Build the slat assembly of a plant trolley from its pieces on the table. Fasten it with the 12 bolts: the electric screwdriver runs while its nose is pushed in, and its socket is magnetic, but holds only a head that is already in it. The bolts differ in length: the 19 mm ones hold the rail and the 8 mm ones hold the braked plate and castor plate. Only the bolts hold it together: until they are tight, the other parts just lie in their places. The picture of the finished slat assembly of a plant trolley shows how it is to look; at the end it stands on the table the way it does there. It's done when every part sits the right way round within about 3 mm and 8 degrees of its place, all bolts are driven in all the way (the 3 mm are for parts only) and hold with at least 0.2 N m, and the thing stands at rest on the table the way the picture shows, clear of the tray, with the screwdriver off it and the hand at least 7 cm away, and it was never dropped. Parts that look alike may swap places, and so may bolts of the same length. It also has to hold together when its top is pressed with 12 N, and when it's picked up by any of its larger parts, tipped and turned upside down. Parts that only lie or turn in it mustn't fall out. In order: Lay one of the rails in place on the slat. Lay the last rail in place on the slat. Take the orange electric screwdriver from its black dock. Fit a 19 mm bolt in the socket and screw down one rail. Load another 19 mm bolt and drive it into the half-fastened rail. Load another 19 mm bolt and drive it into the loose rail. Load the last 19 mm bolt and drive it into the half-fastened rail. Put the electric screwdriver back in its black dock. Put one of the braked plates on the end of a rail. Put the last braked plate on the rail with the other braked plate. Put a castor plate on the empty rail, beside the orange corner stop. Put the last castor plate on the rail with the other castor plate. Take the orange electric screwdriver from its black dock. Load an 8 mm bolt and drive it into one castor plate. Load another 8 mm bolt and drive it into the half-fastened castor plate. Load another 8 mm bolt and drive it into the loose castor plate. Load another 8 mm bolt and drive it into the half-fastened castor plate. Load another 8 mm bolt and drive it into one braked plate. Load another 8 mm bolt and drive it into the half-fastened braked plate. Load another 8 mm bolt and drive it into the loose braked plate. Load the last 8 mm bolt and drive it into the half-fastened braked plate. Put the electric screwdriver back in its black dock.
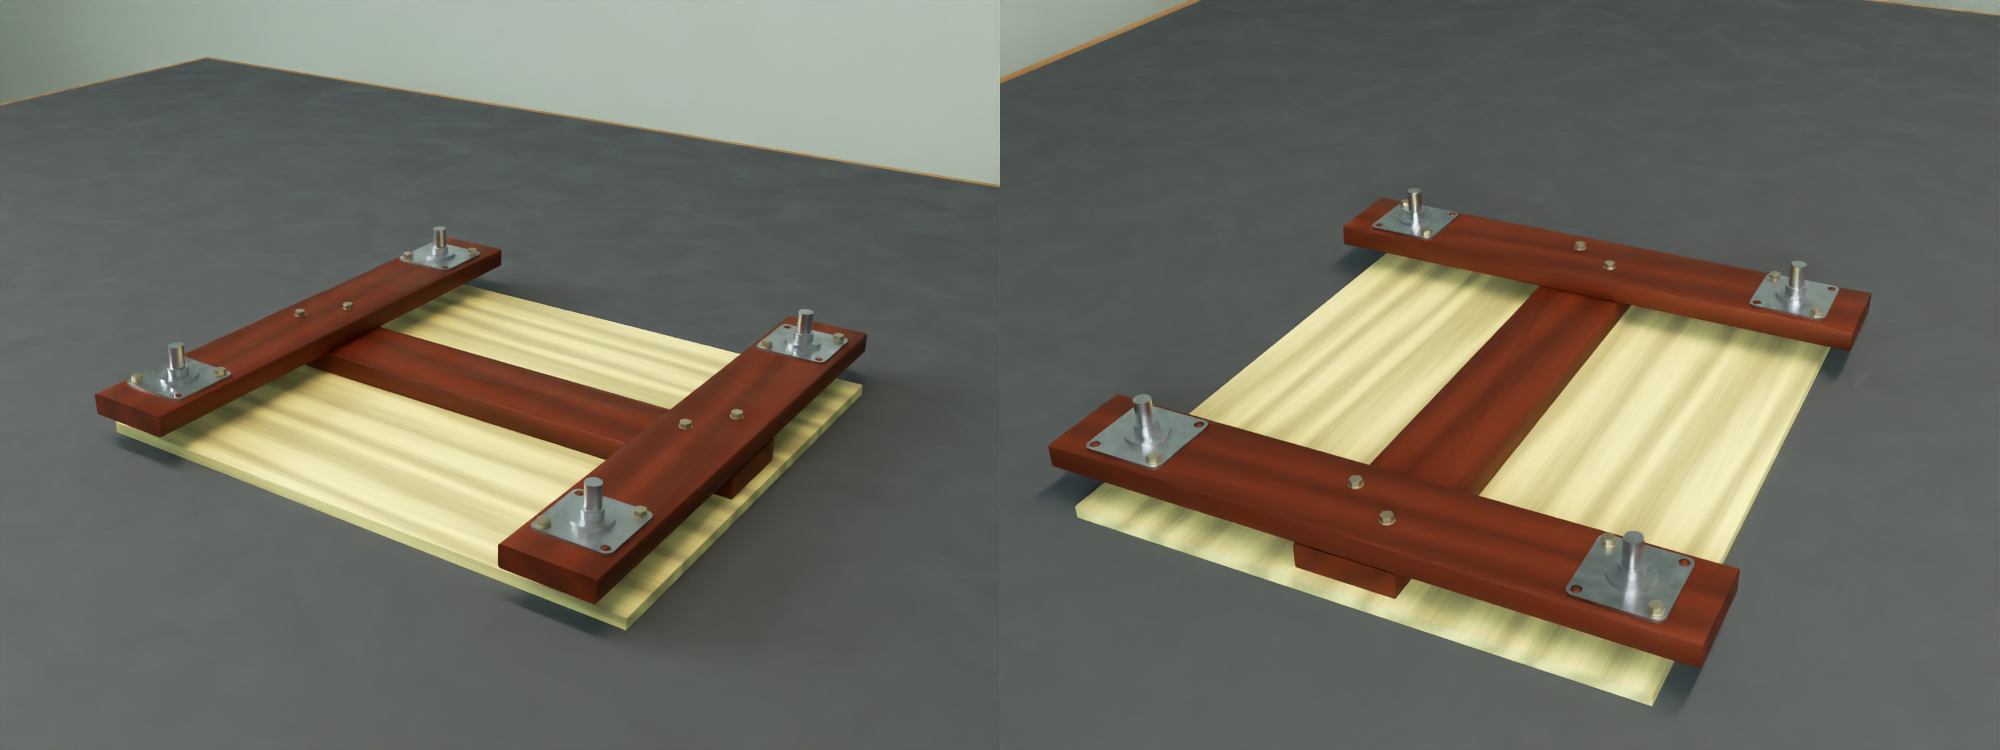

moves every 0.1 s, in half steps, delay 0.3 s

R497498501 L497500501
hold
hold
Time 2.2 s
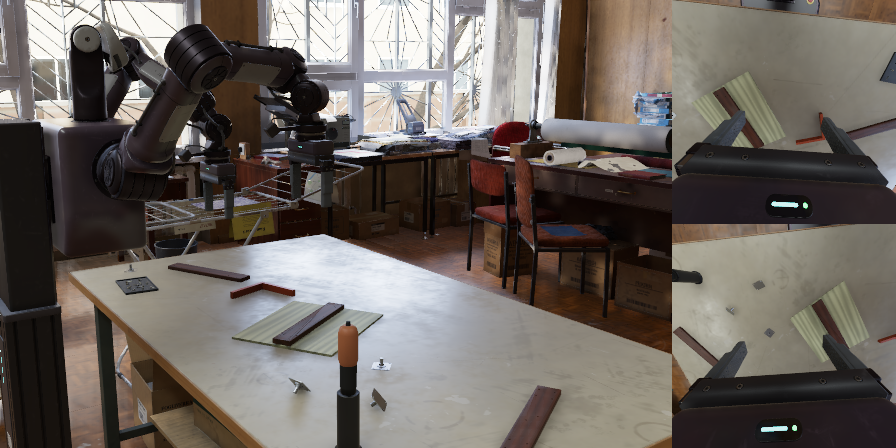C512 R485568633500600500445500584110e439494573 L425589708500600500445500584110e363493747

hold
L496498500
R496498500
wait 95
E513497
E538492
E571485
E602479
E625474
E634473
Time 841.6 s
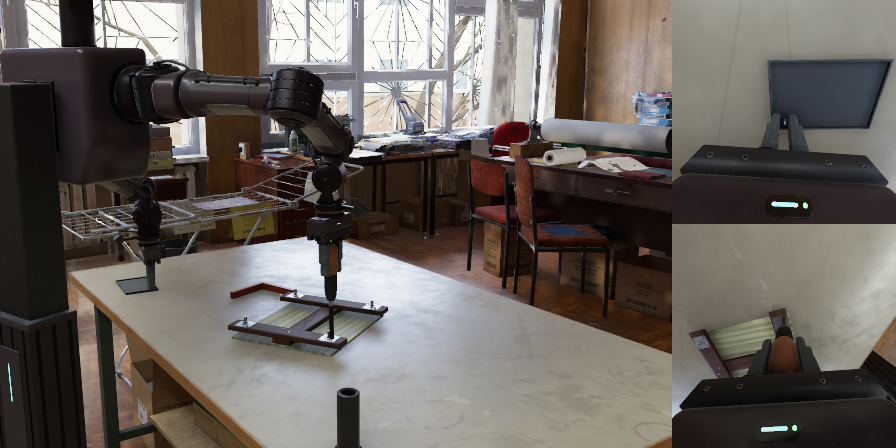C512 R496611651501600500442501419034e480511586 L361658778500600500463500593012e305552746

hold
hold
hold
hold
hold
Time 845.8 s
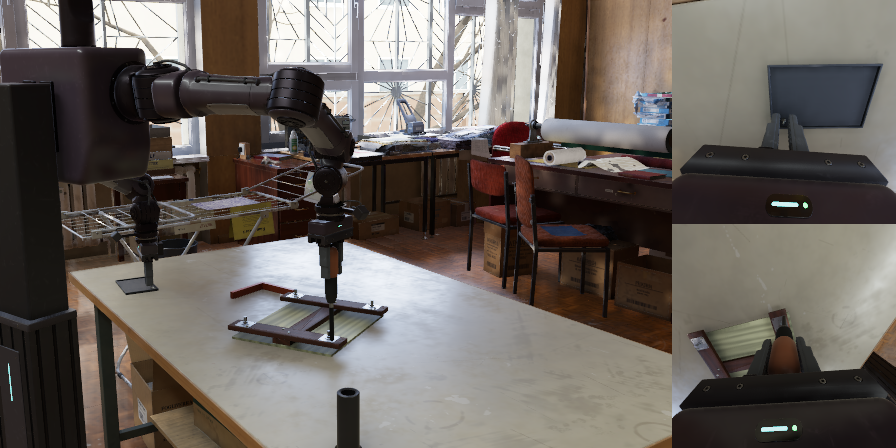C512 R496613651501600500442500419034e480511587 L360656778500600500463500593012e303551746

hold
hold
hold
hold
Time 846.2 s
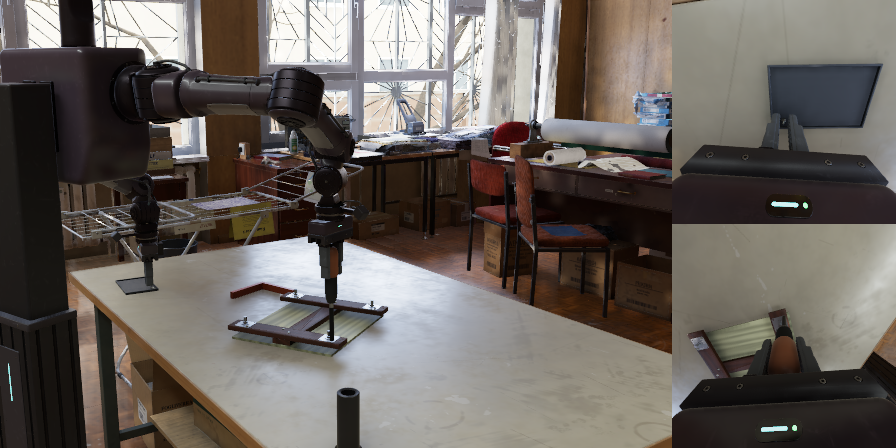C512 R496613651501600500442500419034e480511587 L360656778500600500463500593012e303551746

hold
hold
hold
hold
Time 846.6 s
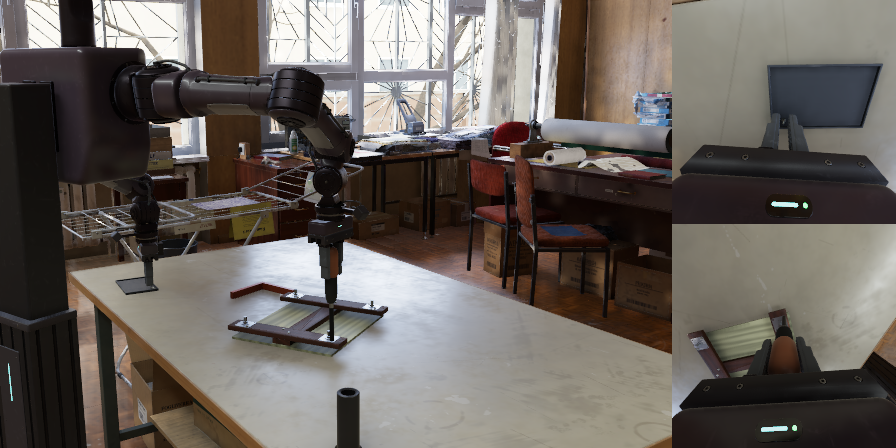C512 R496613651501600500442500419034e480511587 L360656778500600500463500593012e303551746

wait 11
R499506498 L500504500
R499508498 L500508500
L500512497
R500506497 L500514497
L499510498
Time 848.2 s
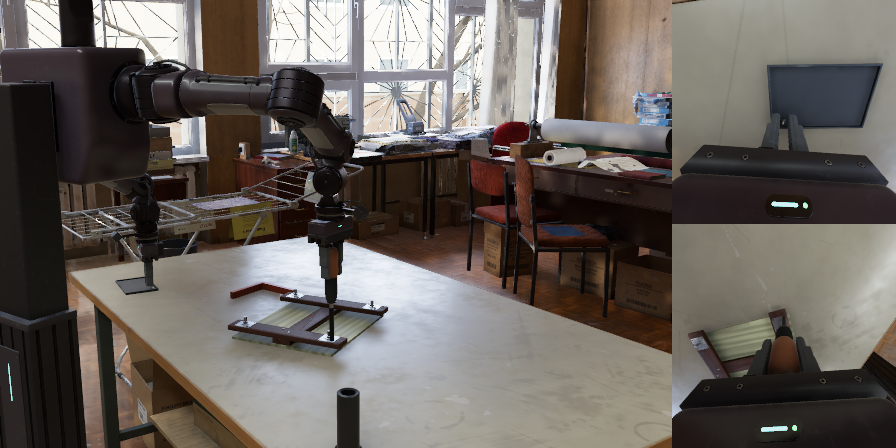C512 R496613651501600500442500419034e480511587 L360656778500600500463500593012e303551746

L497506500
hold
hold
hold
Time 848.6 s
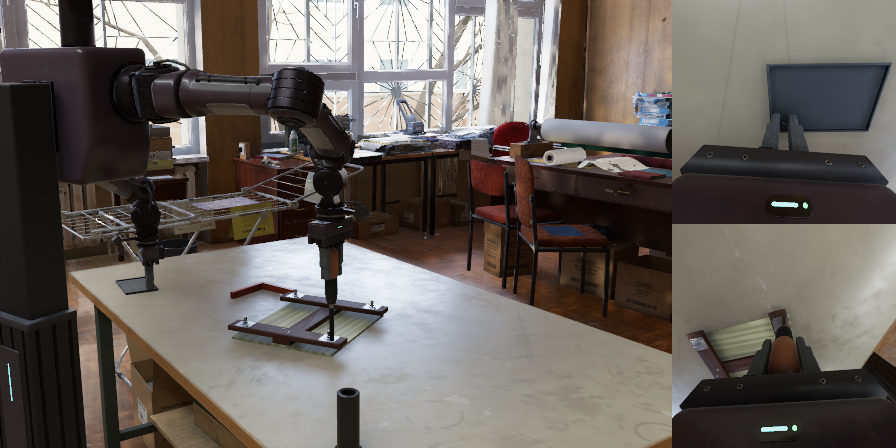C512 R496614651501600500442500418034e480511587 L360659778500600500463500593012e304552745

hold
R499506498
hold
hold
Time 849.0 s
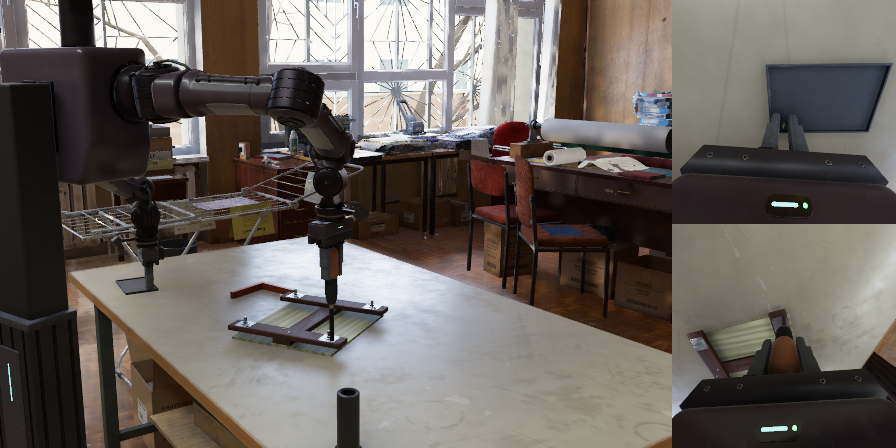C512 R496614651501600500442500419034e480511587 L360659778500600500463500593012e304552745

hold
hold
hold
hold
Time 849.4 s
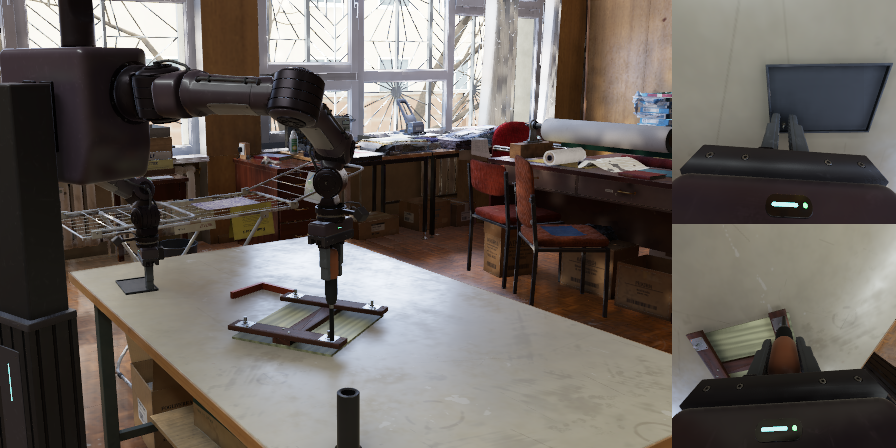C512 R496614651501600500442500418034e480511587 L360659778500600500463500593012e304552745

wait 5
R499506498
hold
hold
R498506497
hold
R499506498
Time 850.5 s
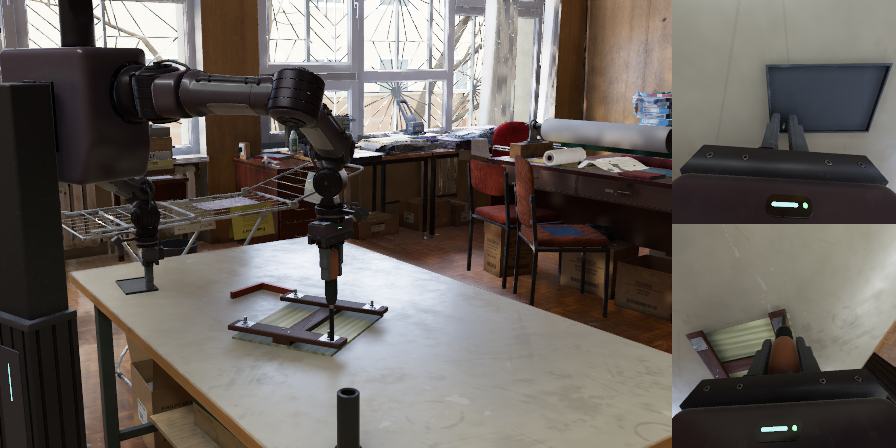C512 R496614651501600500442500418034e480511587 L360659778500600500463500593012e304552745

hold
hold
hold
hold
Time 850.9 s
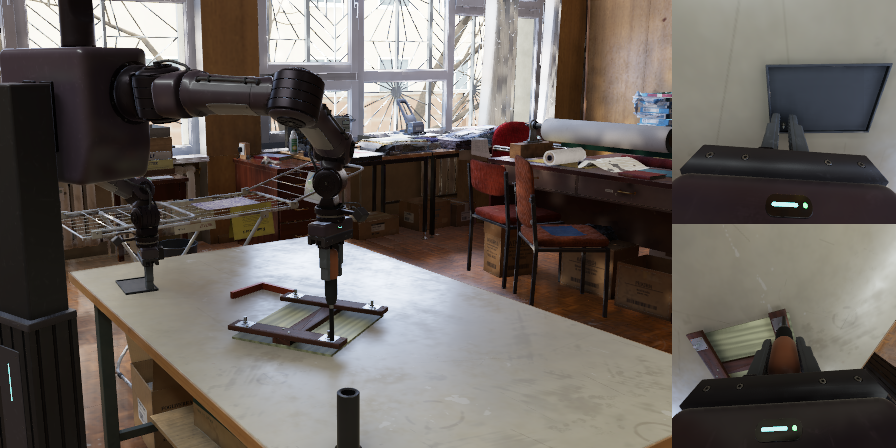C512 R496614651501600500442500418034e480511587 L360659778500600500463500593012e304552745

hold
R499508498
hold
hold
R499508496
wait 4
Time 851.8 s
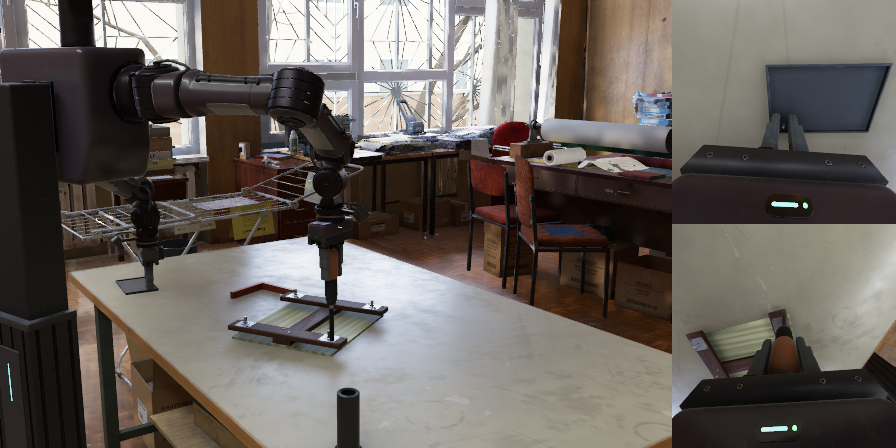C512 R496614651501600500442500419034e480511587 L360659778500600500463500593012e304552745

L500500500500500500488
R499506498
R499502498500498500500
R498498497500496500500
R498494497502496499500
R496490498 L499500498
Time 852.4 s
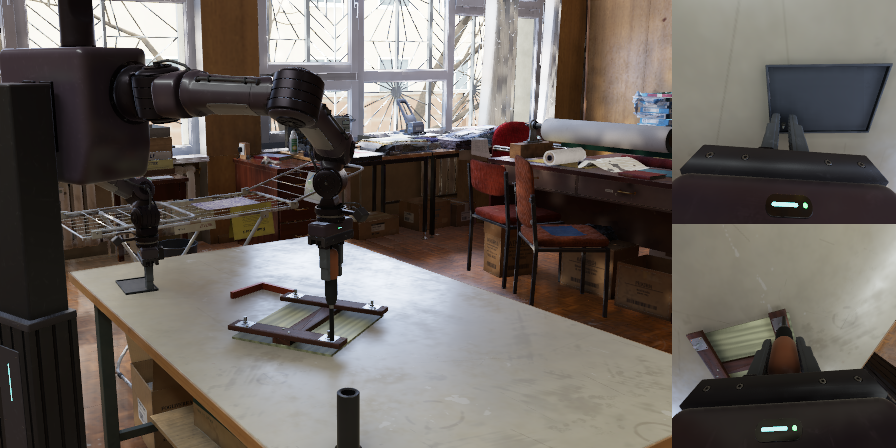C512 R496614651501600500442500419034e480511587 L360659778500600500463500593012e304552745

R496488498500498500500
R497484500
R497484500
hold
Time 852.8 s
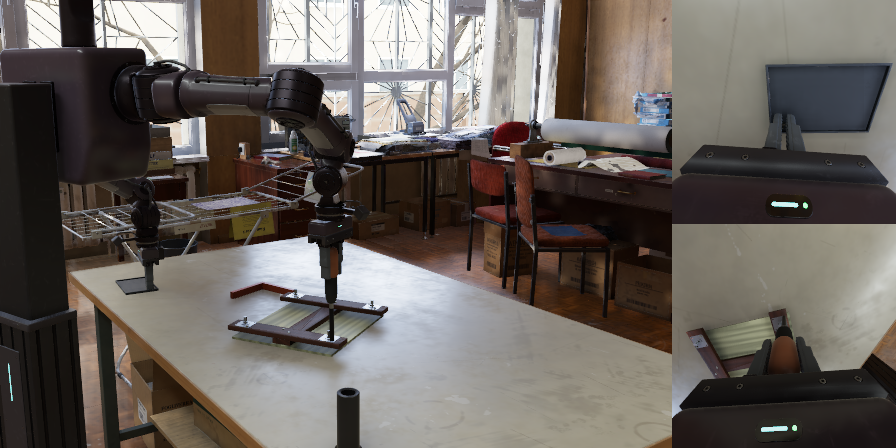C512 R496613651501600500444501417034e480512586 L360659778500600500463500593006e304552745

hold
hold
hold
hold
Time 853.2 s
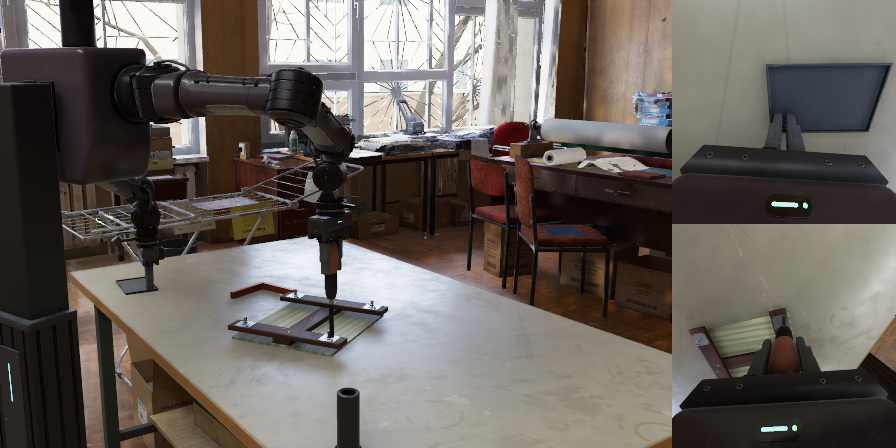C512 R496611651501600500445501417034e479511585 L360659778500600500463500593006e304552745

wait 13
R497494500
R497488500 L497494500
R497480500 L496488498
R491470509502500503500 L487486495
R483466522505500507500 L477488492
R469472542507500510500 L475498493
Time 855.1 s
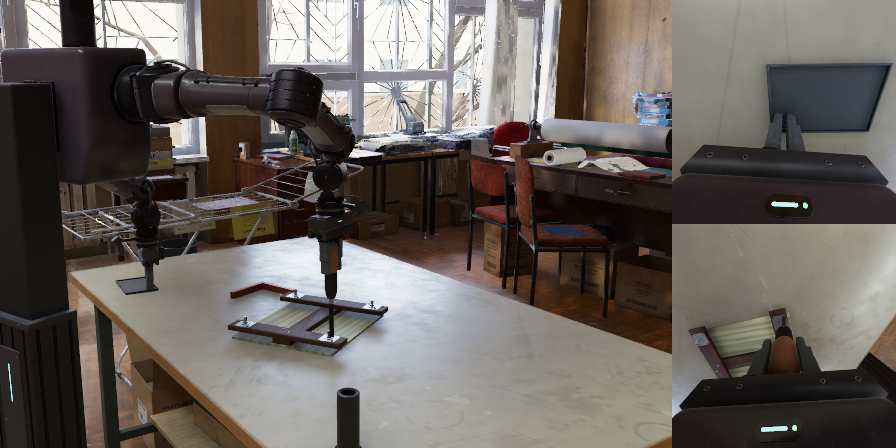C512 R496610651501600500445500417034e479511585 L360659778500600500463500593006e304552745

R456480563510500515500 L480506497
R448490579514500520500 L487510499
R443496589516502523500 L493508500
R440498592516502523500e521492557 L499504498
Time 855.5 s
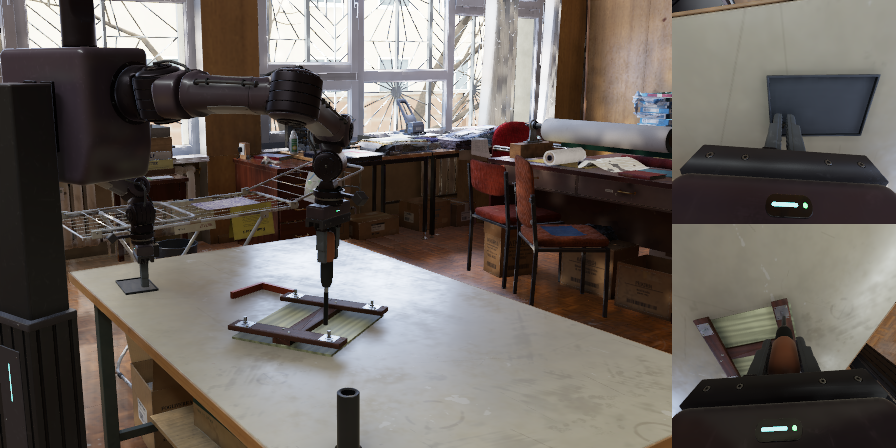C512 R492604656496600504444501417034e480511586 L357657776500600500463500593006e300550745

R439500590516500523500 L499500498500500500514
R439500587517500524500 L496498498500500500506
R438500588517502524500
R439498590517502524500
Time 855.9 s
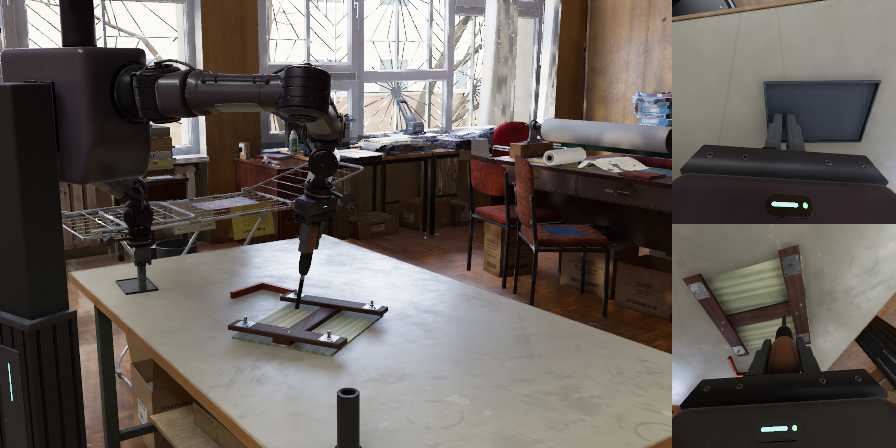C512 R480603676480597514444500417034e484509597 L355658777500600500463500593006e299551744

R441498589517500524500e508510560
R443498589518500522500 Le507500503
R446494590518502522500e501522560
R448494581515502521500 Le508498501
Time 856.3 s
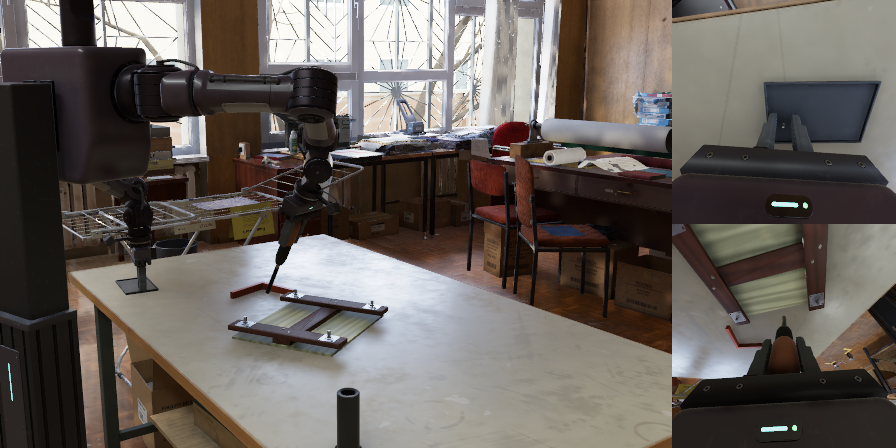C512 R467604696462589526443500418034e487511609 L355658776500600500463500593020e299550744

R454498567514502520500e498530548 L499502496
R468494548510500515500
R482492530509500509500
R491498511
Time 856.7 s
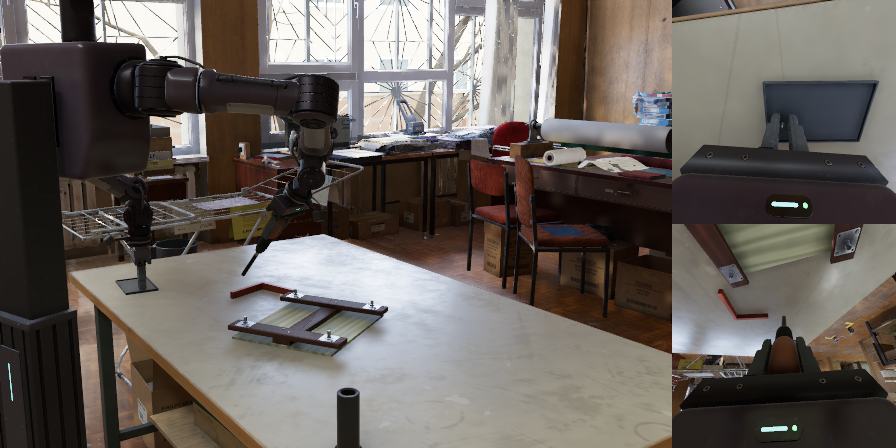C512 R455604715448577536443500418034e487516621 L355658777500600500463500593012e300549745

hold
hold
hold
hold
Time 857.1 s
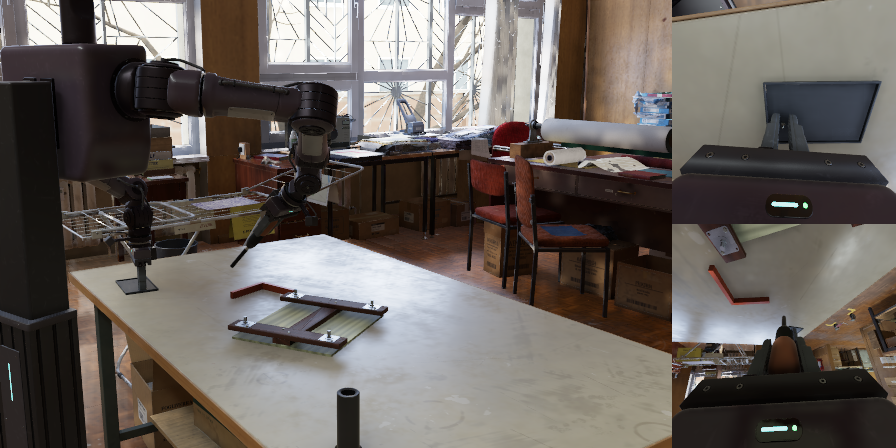C512 R450604723442571540443500418034e487518626 L355659777500600500463500593012e300550744

hold
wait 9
L503498500
L510496503500502500500
L518494504500504500500
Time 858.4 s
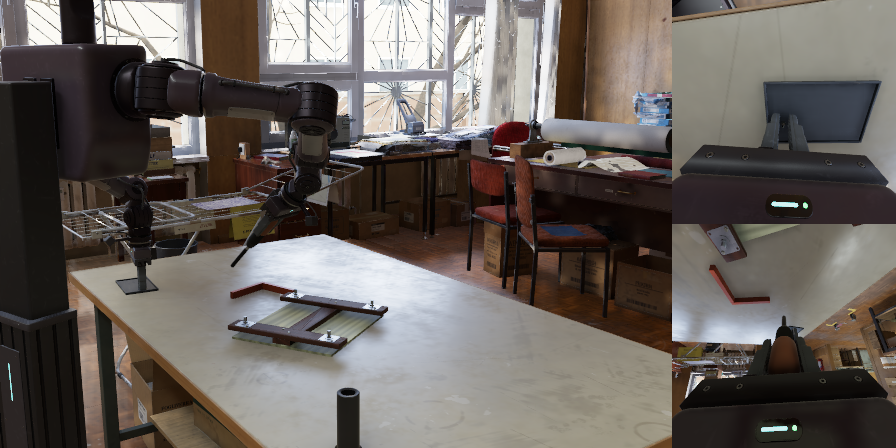C512 R450604723443571540443500418034e487518626 L355659777500600500463500593012e300550744

L521494505
L513498505502502499500
L506506501
hold
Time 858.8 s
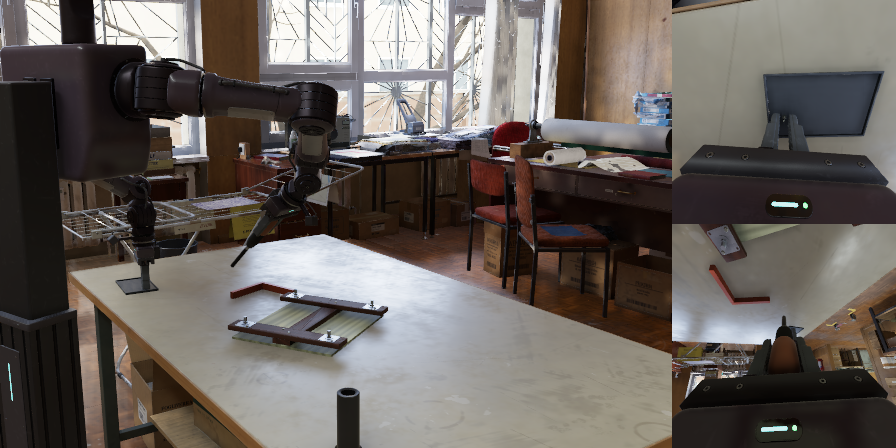C512 R450604723443571540443500418034e487518626 L358658778500600500464500593012e302550745

L499502498
L499500498500500500500
hold
hold
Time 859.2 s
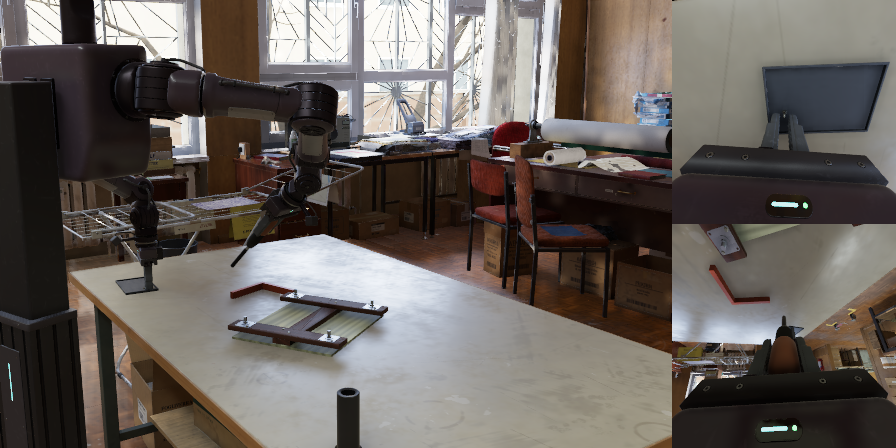C512 R450604723443571540443500418034e487518626 L359659778500600500465500594012e304551745

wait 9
L499500498500500500488
hold
hold
hold
hold
hold
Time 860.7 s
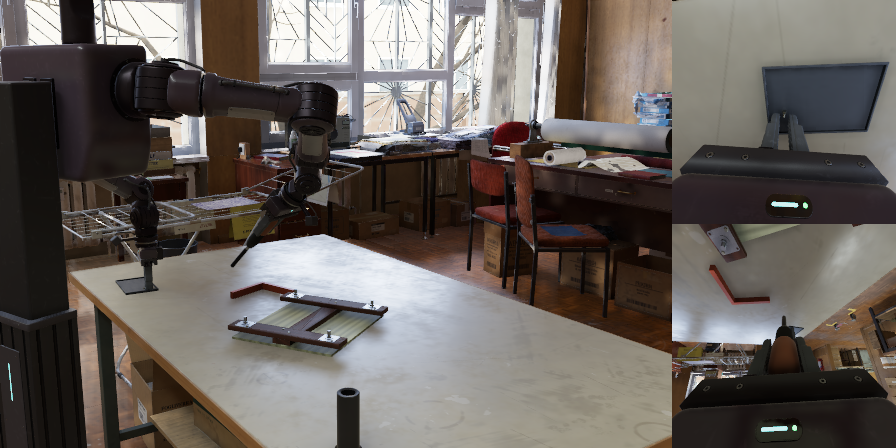C512 R450604723443571540443500418034e487518626 L359659778500600500465500594012e304551745

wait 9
L499496498
L499492498
L500484497500502500500
L504472495499510498500
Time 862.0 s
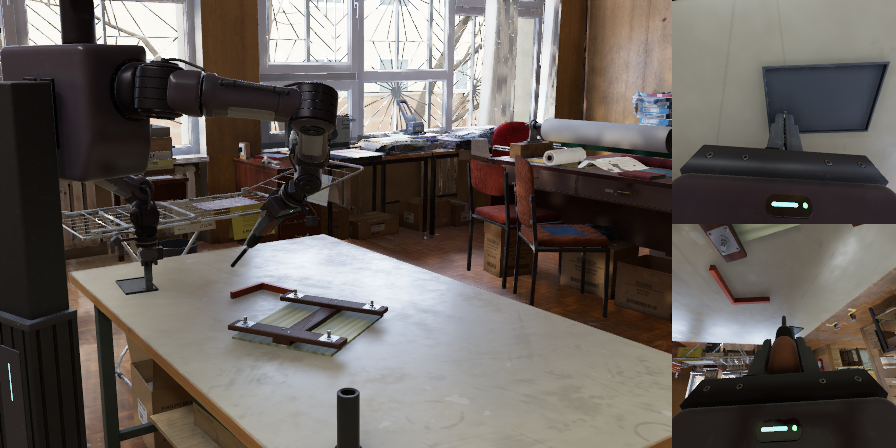C512 R450604723443571540443500418034e487518626 L360659778500600500465500594002e304551745

L510468493498522497500
L521472488498540494500
L530478481500560493500
L537484476499576491500
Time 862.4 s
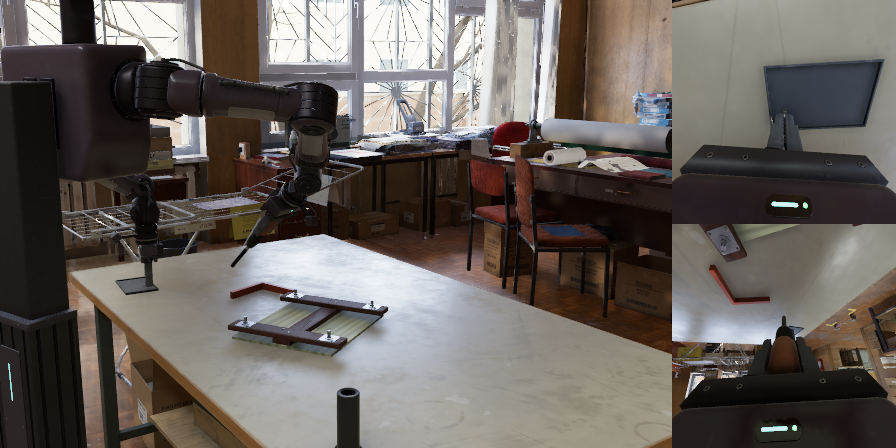C512 R450604723443571540443500418034e487518626 L360656778501600500468501595002e303549746

L542486473499584488500
L544488471500586486500
L544490471501586484500
L545490473503588483500
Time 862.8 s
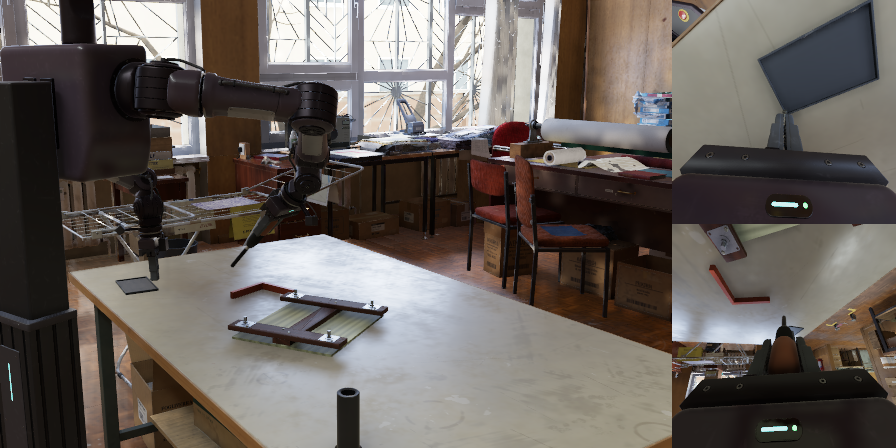C512 R450604723443571540443500418034e487518626 L366651774505600497512502599002e303547747

L545490473504588482500e529486514
L545488473507586483500
L543488474509586481500
L544490471509586479500
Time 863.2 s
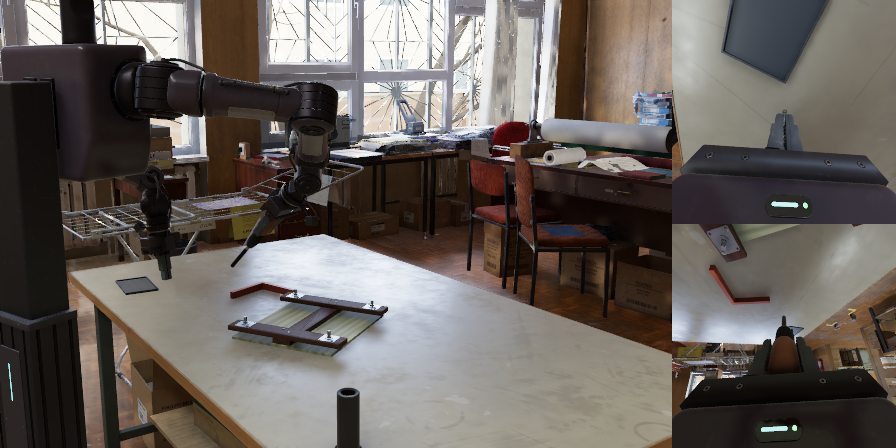C512 R450604723443571540443500418034e487518626 L377649768513599492572497570002e307545749

L542490473511586477500
L542488473513586476500
L544488471514584475500
L544488471517584476500
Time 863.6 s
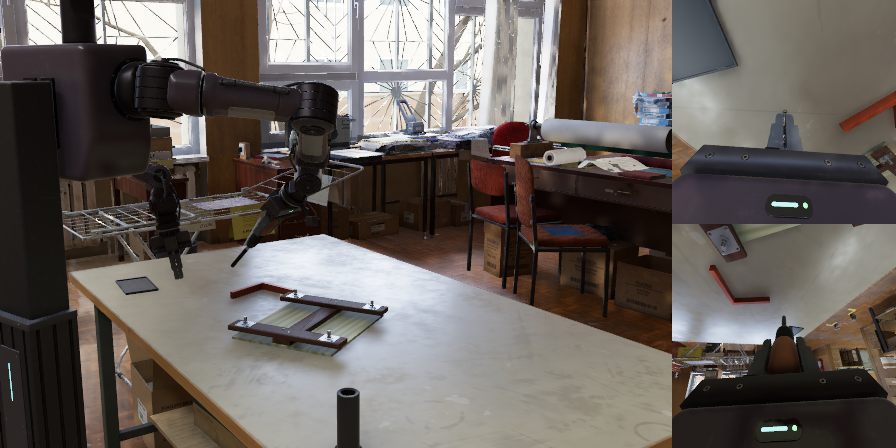C512 R450604723443571540443500418034e487518626 L387647763520597486598481510002e311542752

L545488473519584474500
L545488473519582472500
L545490473521580471500
L544490471522582469500
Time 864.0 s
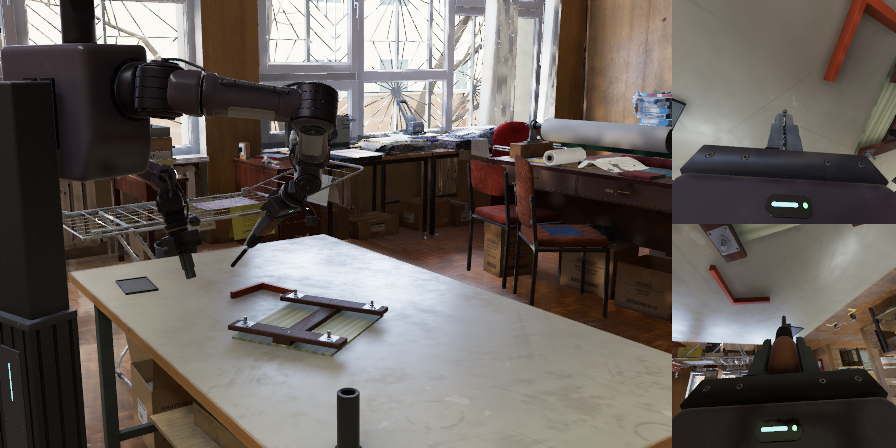C512 R450604723443571540443500418034e487518626 L397645757527595482578468446002e316540753

L543490474525580470500
L543490474525578470500
L542488473525576470500e540482504
L541484475525568470500
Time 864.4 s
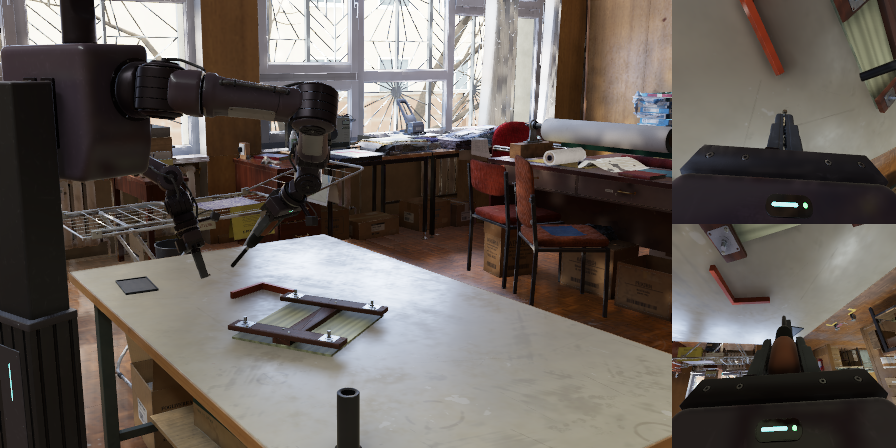C512 R450604723443571540443500418034e487518626 L407643751534591477521469407002e322537754

L537480476521556475500
L531478478514538482500
L523480484507522490500
L514484488502510496500
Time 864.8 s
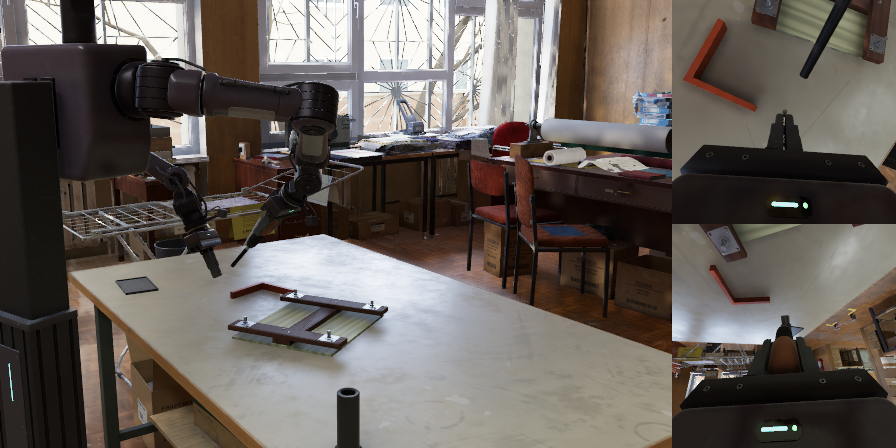C512 R450604723443571540443500418034e487518626 L417640746540587473461490408002e329534755

L507488493
hold
hold
hold
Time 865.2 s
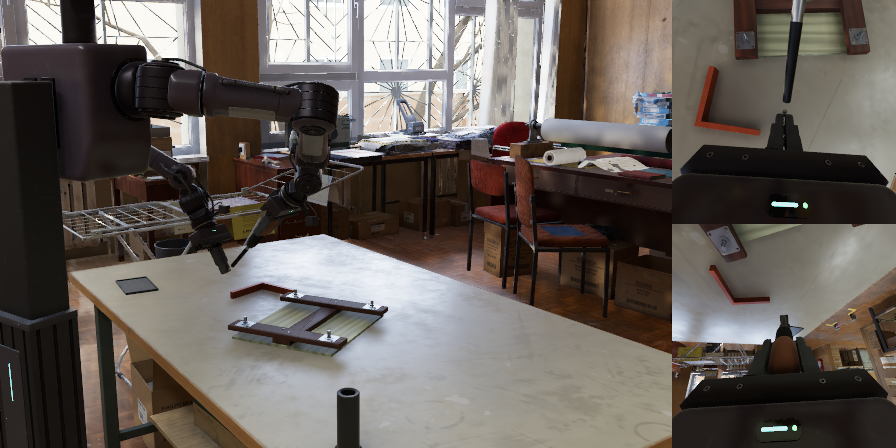C512 R450604723443571540443500418034e487518626 L423636742542586471443500418002e332531756

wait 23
L499496498
L502492496
L505488494
L505490494
L502494496
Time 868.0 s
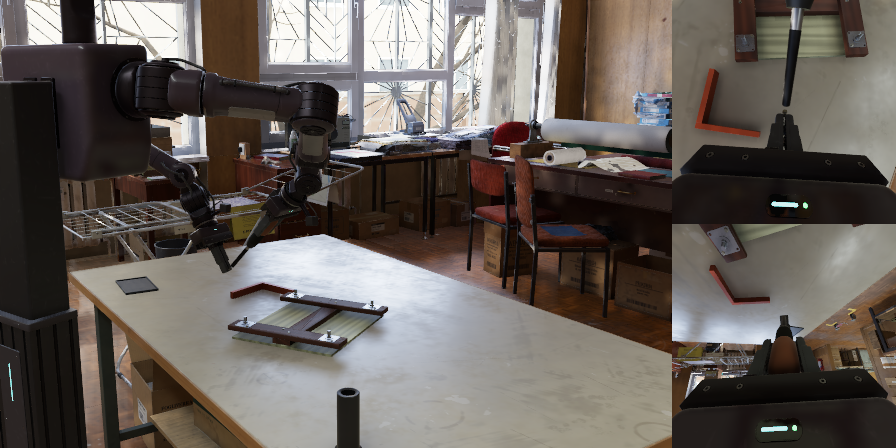C512 R450604723443571540443500418034e487518626 L424636742542586471443500418002e333531756

hold
L499498498
hold
L497498500
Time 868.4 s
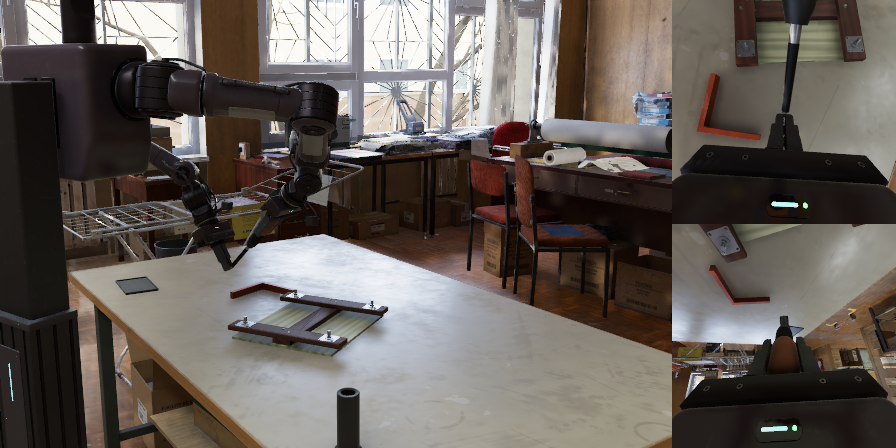C512 R450604723443571540443500418034e487518626 L425634741542586471443500418002e333531756

L496496501
L496494501
L496494498
L497496495
hold
R497498500503498498500 L499498496
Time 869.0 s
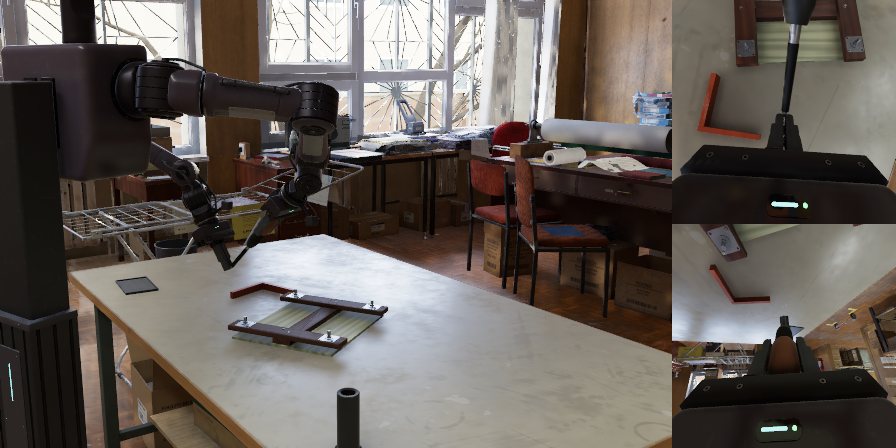C512 R450603723442571541443500418034e487518626 L425634741542586471443500418002e333530756

R497498500511486492500 L500500497
R497498500520476486500 L500498497
R497496500523474484500 L500496500
R497498500523474484500 L501496502
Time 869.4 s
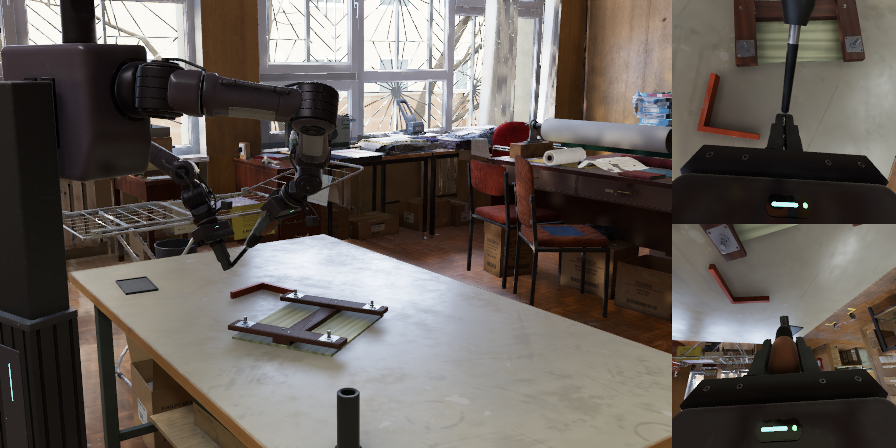C512 R450604723442571541444501417034e487518626 L425634741542586471443500418002e333530756

R497498500521474485500 L499494498
R496498498521474485500 L499494496
R496498498523474484500 L499494496
R496500498523472484500
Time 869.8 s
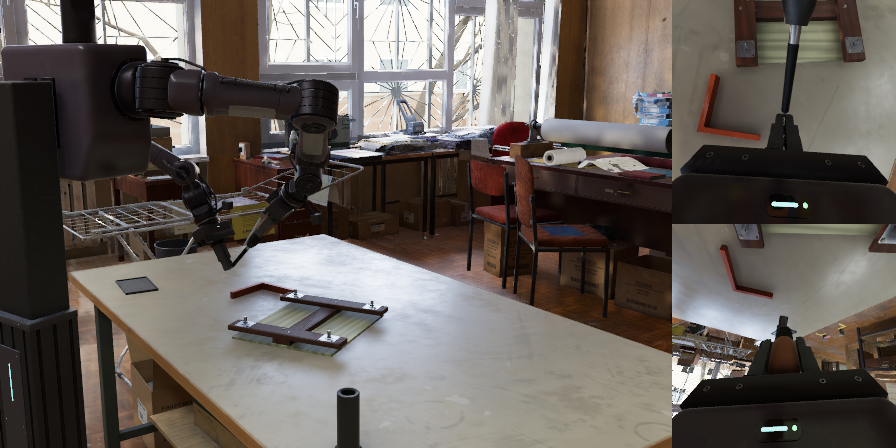C512 R450603723443571541462521410034e487517626 L425634741542586471443500418002e333531756

R496500501521472485500
R496500501521474485500
R494498499523474484500
R496498498523474484500 L499496498
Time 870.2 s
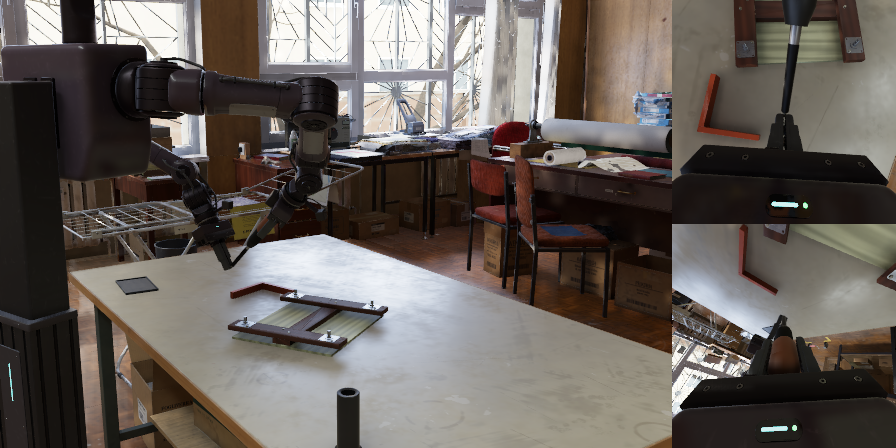C512 R450603723442571541481537409034e487515626 L425633740542586471443500418002e333530756

R496498498521474485500
R496498498521474485500
R497498500521472485500e499488516
R497498500521472485500 Le506502498
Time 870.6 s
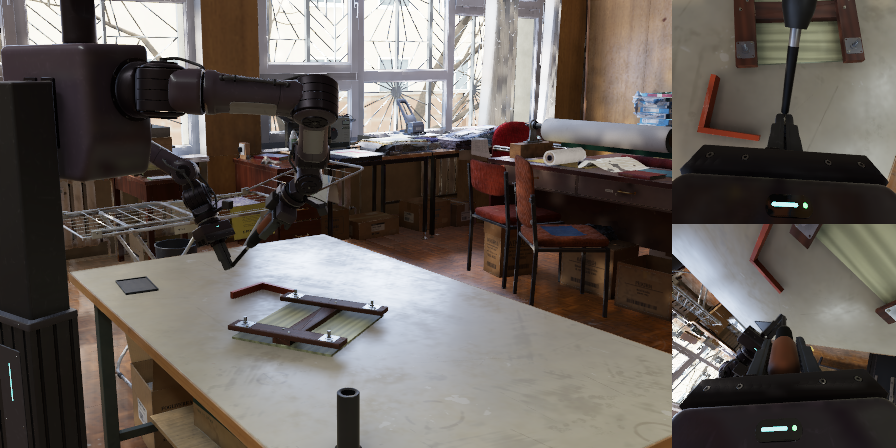C512 R450603723442571541508555417034e487514627 L425633740542586471443500418001e333530756

R497496500523474484500e499492513
R497498500523474484500 Le508498497
R496502498521474485500e499500513
R496498498515480490500
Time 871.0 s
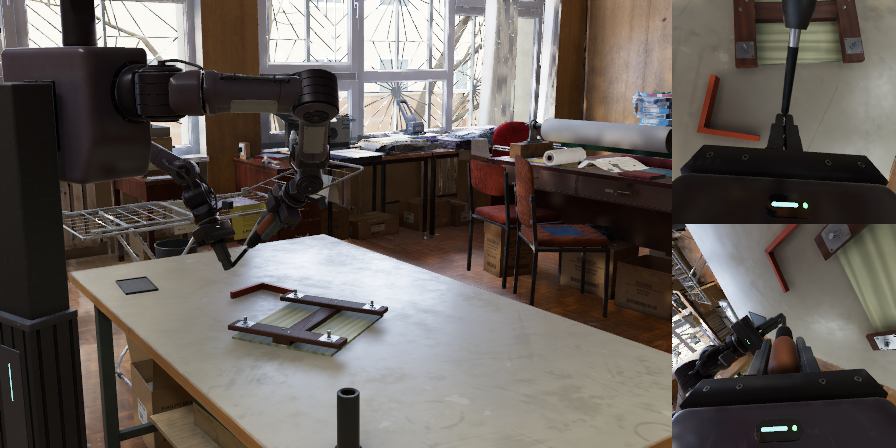C512 R450603723442571541532565431034e487511628 L425633740542586471443500418002e333531756

R498494501500500500500
R494500499489514508500
R497498500495506503500
R497496500503496498500 L497498500
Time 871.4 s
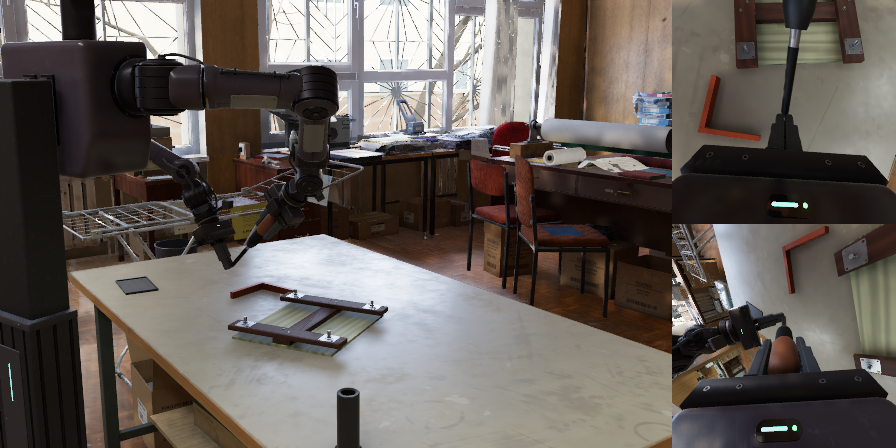C512 R450603723442571541550570450034e487510629 L426633740542586471443500418001e334529755

hold
hold
hold
hold
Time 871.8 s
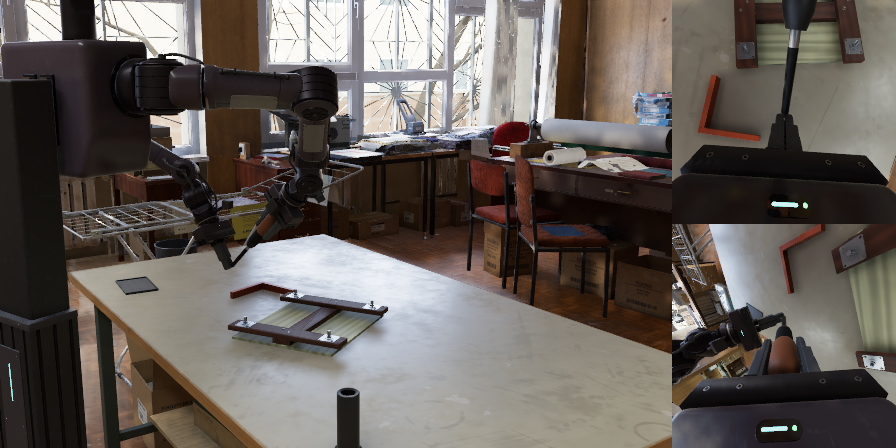C512 R450603723442571541547570446034e487511629 L426633740542586471443500418001e334530755

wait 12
L496500498502500499514
hold
L497500500
hold
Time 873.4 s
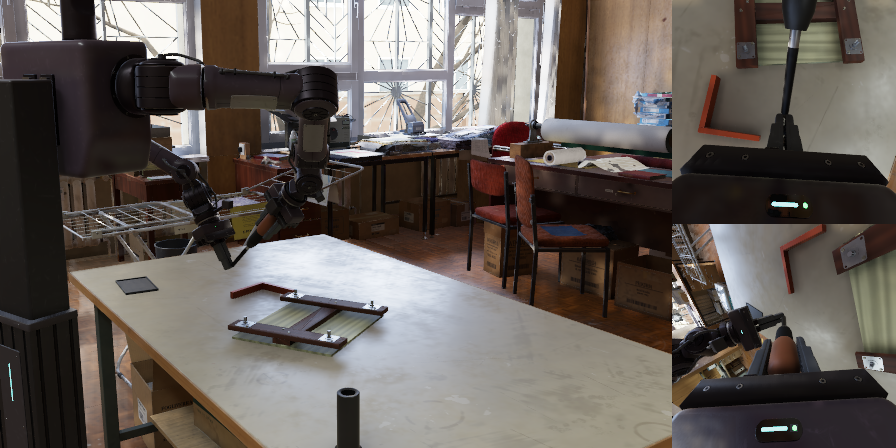C512 R450603723442571541547570446034e487511629 L426633740542586471443500418002e334530755

hold
hold
hold
hold
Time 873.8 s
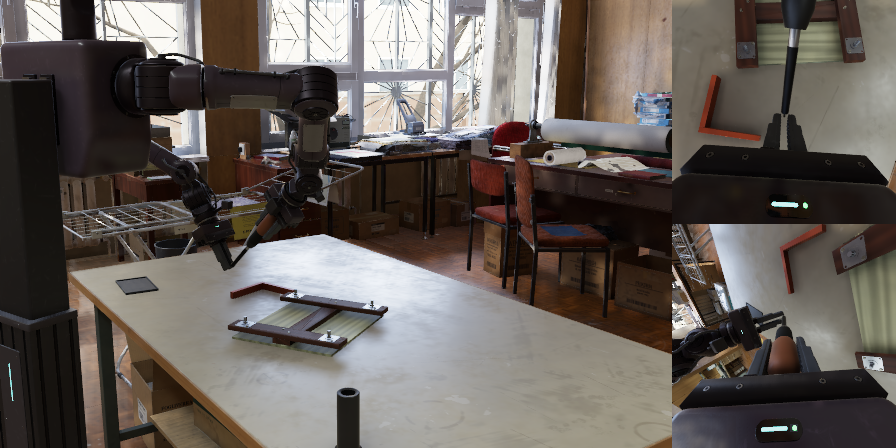C512 R450603723442571541547569446034e487511629 L425633741543586471443501418016e333530755

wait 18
R499498496500502500500
R505498487494506499500 L492498503
R513498474487512499500 L487494506
R526498454477520499500 L478490513
R538496439469530498500 L470484524
